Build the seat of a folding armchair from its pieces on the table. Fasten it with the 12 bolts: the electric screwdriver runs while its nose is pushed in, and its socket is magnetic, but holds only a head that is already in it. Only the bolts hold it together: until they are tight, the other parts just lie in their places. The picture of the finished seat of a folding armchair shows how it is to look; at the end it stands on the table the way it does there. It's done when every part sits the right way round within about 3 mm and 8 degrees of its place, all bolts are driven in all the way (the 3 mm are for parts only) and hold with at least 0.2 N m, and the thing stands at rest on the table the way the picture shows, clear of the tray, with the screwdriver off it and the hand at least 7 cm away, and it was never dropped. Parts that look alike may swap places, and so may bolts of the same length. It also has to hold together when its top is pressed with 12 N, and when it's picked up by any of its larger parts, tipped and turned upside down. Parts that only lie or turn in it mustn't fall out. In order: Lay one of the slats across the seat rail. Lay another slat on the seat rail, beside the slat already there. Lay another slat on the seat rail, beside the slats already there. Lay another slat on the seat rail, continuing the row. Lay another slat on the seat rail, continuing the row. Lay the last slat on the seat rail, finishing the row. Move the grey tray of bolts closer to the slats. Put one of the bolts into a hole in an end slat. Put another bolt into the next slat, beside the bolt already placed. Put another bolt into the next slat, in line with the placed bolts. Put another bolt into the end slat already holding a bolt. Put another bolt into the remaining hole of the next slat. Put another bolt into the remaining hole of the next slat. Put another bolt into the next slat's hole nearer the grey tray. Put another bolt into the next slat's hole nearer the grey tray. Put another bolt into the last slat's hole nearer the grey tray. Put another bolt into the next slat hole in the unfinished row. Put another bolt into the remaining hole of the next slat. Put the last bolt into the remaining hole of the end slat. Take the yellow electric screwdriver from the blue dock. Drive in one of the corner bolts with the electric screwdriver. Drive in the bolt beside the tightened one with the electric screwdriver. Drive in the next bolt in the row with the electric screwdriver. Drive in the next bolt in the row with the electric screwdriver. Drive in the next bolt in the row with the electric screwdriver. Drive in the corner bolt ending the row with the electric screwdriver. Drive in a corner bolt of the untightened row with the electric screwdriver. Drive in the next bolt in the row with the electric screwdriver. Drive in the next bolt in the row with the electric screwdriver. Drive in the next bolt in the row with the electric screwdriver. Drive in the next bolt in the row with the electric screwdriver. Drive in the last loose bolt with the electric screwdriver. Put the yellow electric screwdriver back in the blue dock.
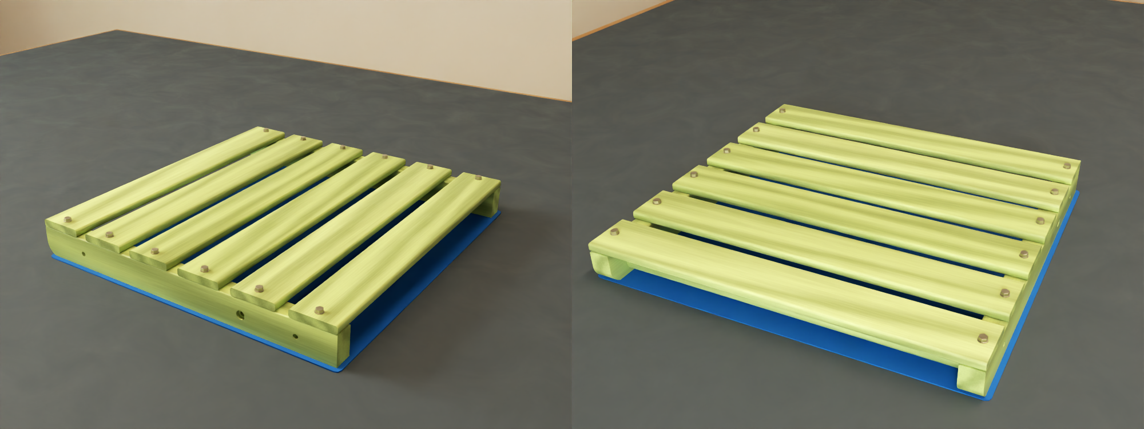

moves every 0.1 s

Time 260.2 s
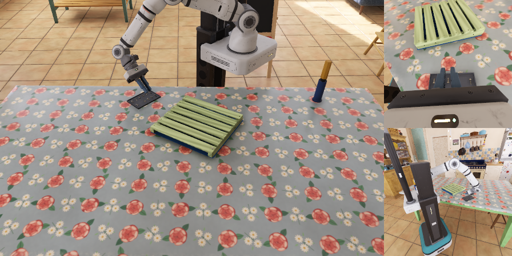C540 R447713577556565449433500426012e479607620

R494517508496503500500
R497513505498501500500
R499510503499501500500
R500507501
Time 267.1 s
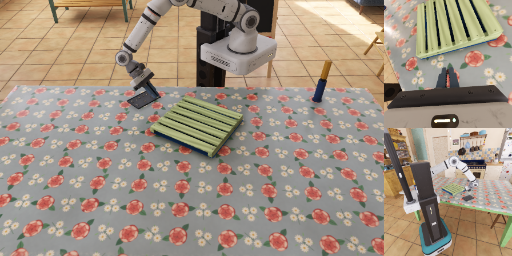C540 R461711562562575476443522421006e485604606

R534491465519490506500
R534492464519491508500
R534494464518492509500
R533495464517492511500
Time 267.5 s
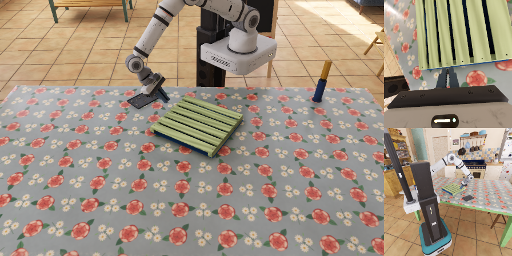C540 R474709548554584504449536422006e497598590

R532496465516492513500
R532496465514493514500
R531497465513493515500
R531498465511493517500
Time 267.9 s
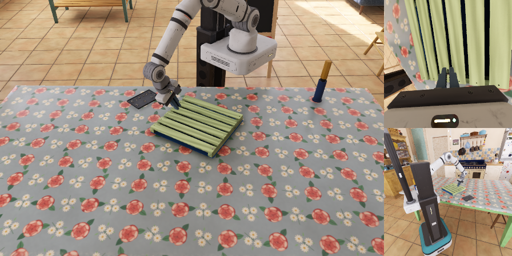C540 R487707534534591526449541424006e512595576

R532498465509494518500
R533498465507495519500
R532498465505495519500
R533498464503494519500
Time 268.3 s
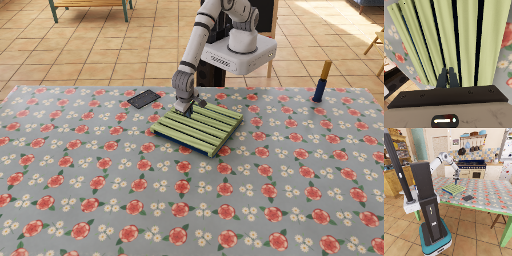C540 R501706520507593536445533423006e528594565

R533498464501495519500
R534500463499495518500
R535502462497495517500
R535503463496496516500
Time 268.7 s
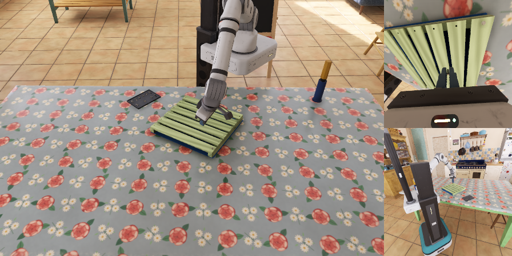C540 R515707505481592533444517419006e544596558

R533503465495496515500
R527504470495497512500
R522505477495497509500
R516506483496498506500
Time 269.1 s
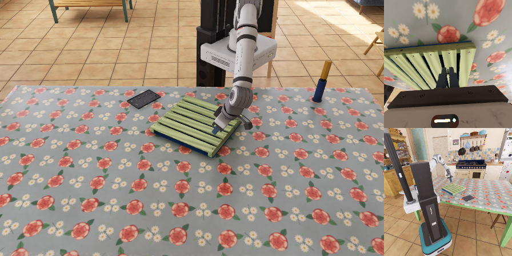C540 R525708493465590526446503416006e556600553

R513505487497498504500
R509506490
R506506493499499501500
R504505497
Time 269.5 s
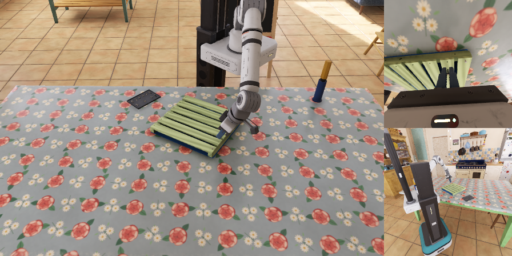C540 R529711490462590523447499415006e559603551

R502504499
R501504500
R500503500
R501502500
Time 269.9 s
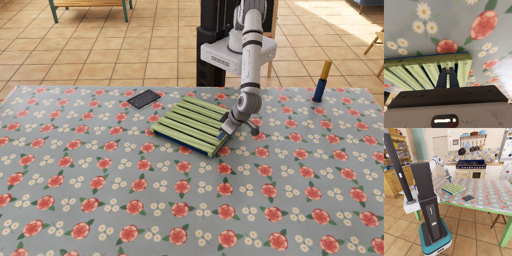C540 R530712490462590523447499415006e560604551

R501502500
hold
R500501500501500500500
hold
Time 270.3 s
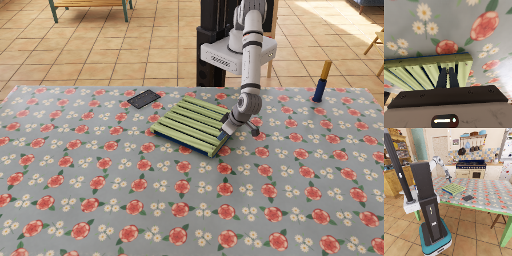C540 R530713490462589524447500415006e560605550

hold
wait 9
R499500500
R499503500
R499505500
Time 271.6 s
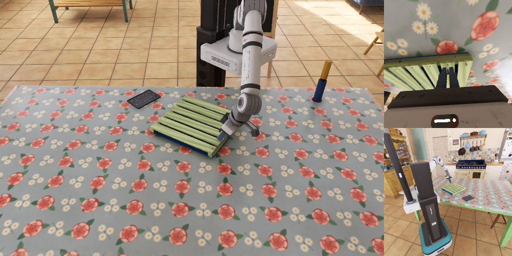C540 R530713489462589524447500415006e560605550

R499506500
R500505500
R500505500
R500504500
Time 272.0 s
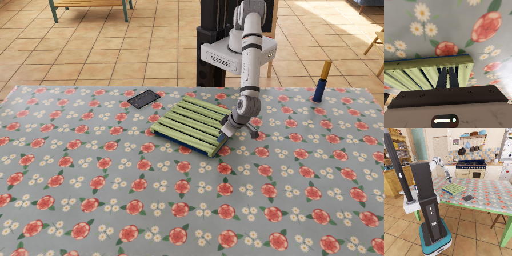C540 R529715489462589524447500415006e559607549

R499503500
R499503500
R500503500
R500503500
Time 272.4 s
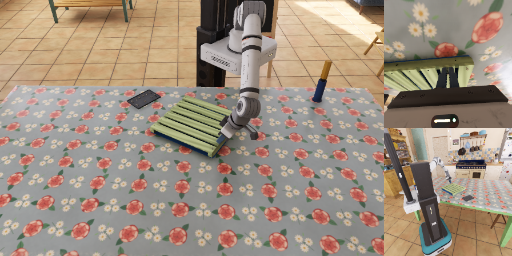C540 R529717489462589524447500415006e559608549

R500500500
hold
hold
hold
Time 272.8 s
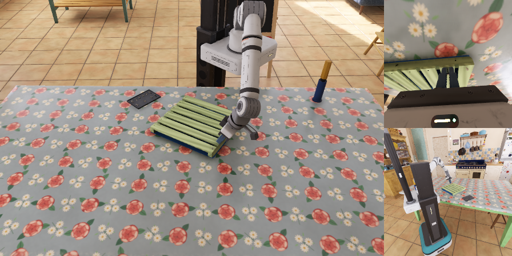C540 R529717489462589524447500415006e559608549

hold
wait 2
R501500501
hold
R500501501
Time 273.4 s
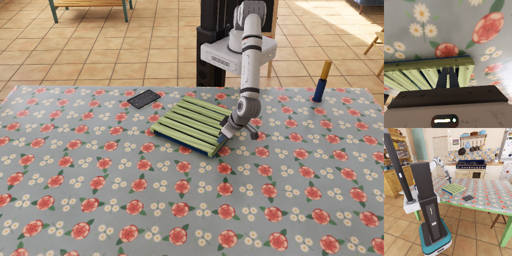C540 R530717490462589524447500415006e559607549

R498501500
R498500499
R499500498
R500501498
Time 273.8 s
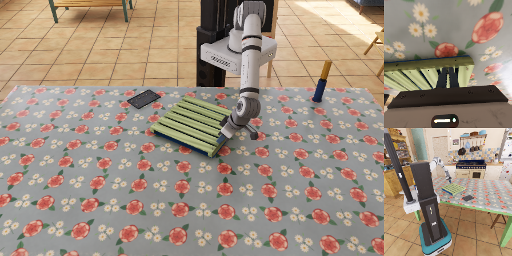C540 R529717489462589524447500415006e559608549

R501501499
R501501500
R501501501
R500502501
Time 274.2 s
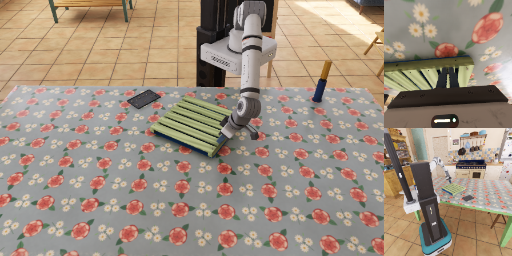C540 R529717489462589523447500415006e559608549

R500502500
hold
hold
hold
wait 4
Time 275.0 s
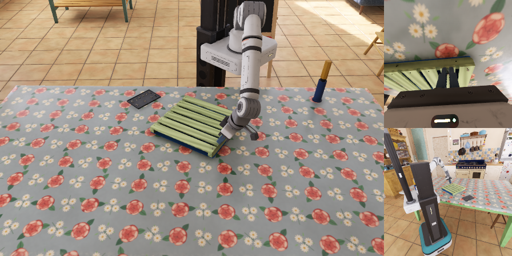C540 R530717489462589524447500415006e559608549

hold
hold
hold
hold
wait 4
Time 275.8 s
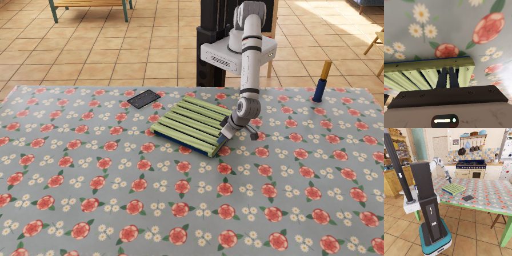C540 R529717489462589524447500415006e559608549

R500501500
R500502500499500500515
R500502500499500500506
hold
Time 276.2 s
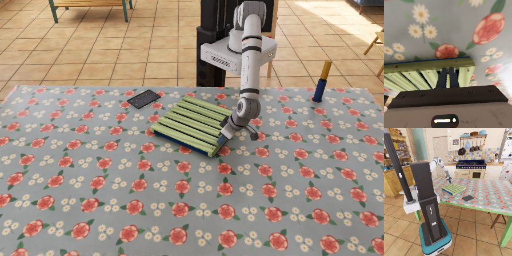C540 R530718489462590523447500415006e559608549

hold
R500498501
R500493501
R498487502
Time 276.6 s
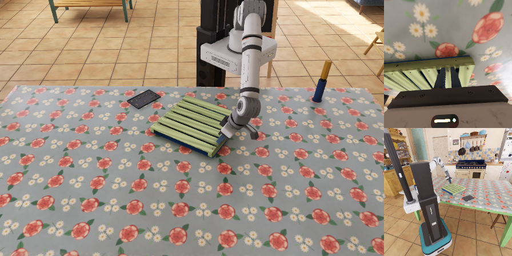C540 R529716490462590523447499415012e559607549

R495483505501500498500
R487482511503501495500
R475485521505503492500
R466490530506505489500
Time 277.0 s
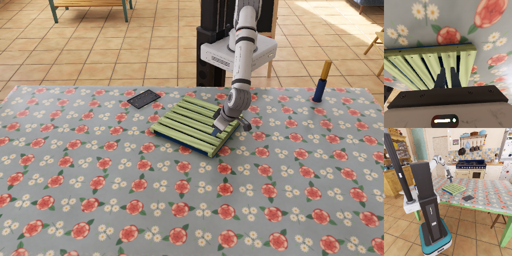C540 R524710494468591527446506416012e555602552

R463494534506506487500
R463497535506506486500
R463499534505506485500
R462500533503505484500
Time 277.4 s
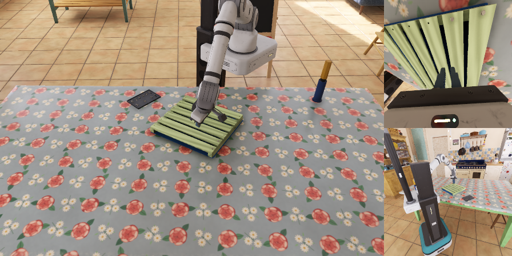C540 R507709509491593537442525423012e540599557

R462500533502505483500
R463499532500506482500
R463500532498506482500
R464500533496506482500
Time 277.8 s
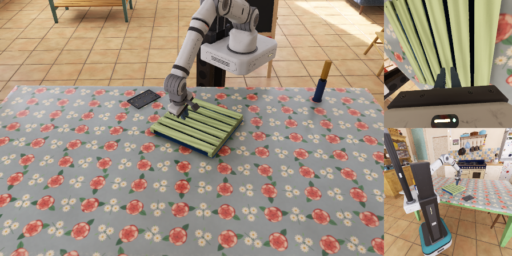C540 R492709522517592536444539427012e524600564

R465501533494506482500
R465501532492506482500
R464502532490506483500
R464502533488506484500
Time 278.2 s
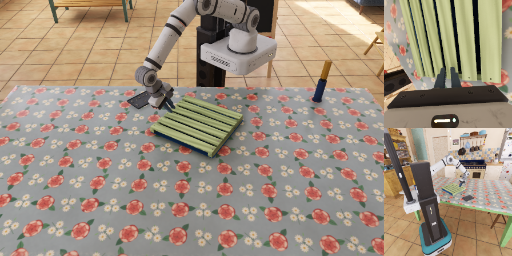C540 R477709535542588523448544426012e507603574

R464503533487506486500
R464505533486507487500
R464506532484507488500
R464505533483507490500
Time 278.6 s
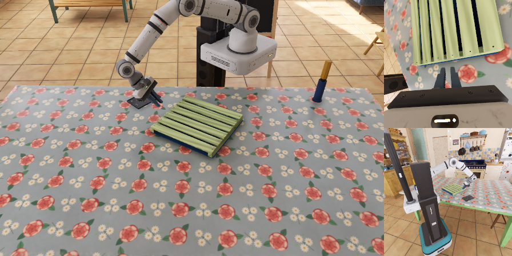C540 R464711547557582504449539423012e492608588

R463504533482506492500
R464504533481507493500
R464506532481507495500
R465507533481507497500
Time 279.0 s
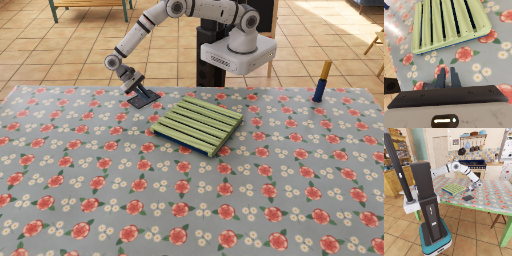C540 R448713562565572475445522420012e481616603

R466508532482506499500
R468507530484506501500
R474507524488505502500
R480506518491504502500
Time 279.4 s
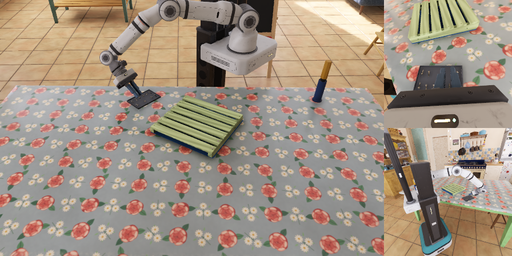C540 R437716572562565457439506421012e474624616

R485507513493503501500
R488507510495502501500
R492506507497501501500
R495504505499501501500
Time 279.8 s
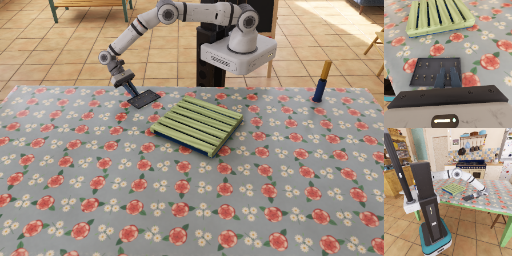C540 R431719577560563450437499423012e472630621

R497504504
R498504502500501500500
R500504501
R500503500
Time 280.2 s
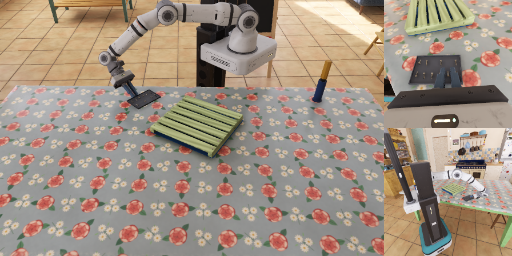C540 R431720578559562449436499423012e471631622

R500502500500501499500
R500502499
hold
hold
hold
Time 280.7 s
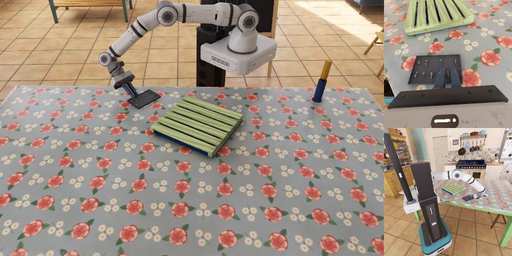C540 R431721577560562449435500424012e471632622

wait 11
R500502501
R500504502
R500505501
R500505500
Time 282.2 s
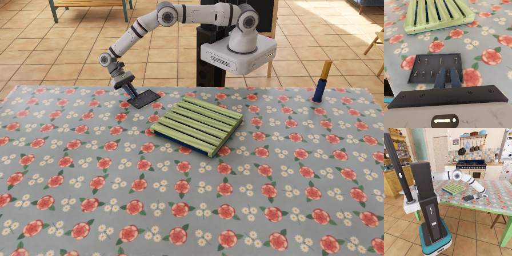C540 R430722578560562449435500424012e471633622

R500504500
R500503500
R500503500
R501503500
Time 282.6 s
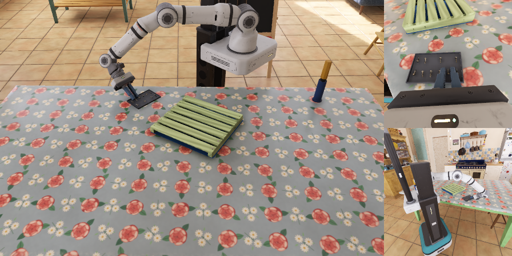C540 R430724578560562449435500424012e471635622

R500503500
hold
R500502500
R500503500
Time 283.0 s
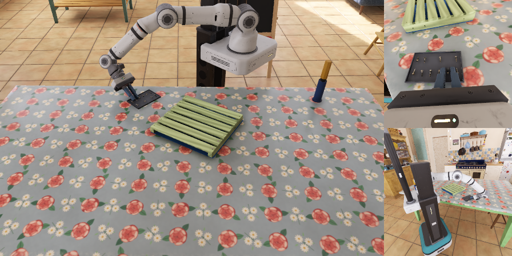C540 R430724578560562449435500424012e471635622

R500500500
hold
hold
hold
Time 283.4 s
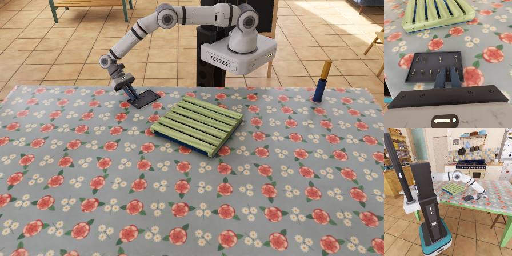C540 R430724578560562449435500424012e471635622

hold
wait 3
R501500500501500500488
hold
hold
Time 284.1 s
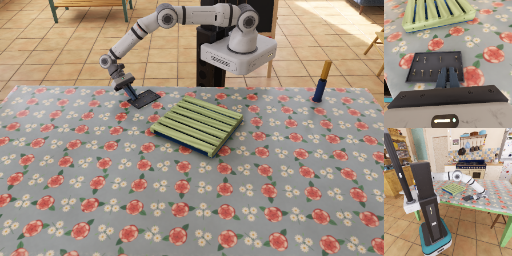C540 R431724578560562449435500424007e471635622

R500500500
hold
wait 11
R500495500
R501488500
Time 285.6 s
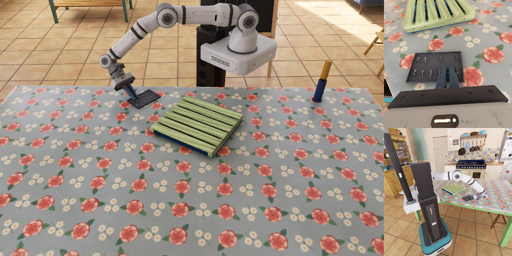C540 R430723578560562449435500424006e471635622

R504481497503499500500
R510478492507499499500
R521479483512497498500
R532482477516496497500
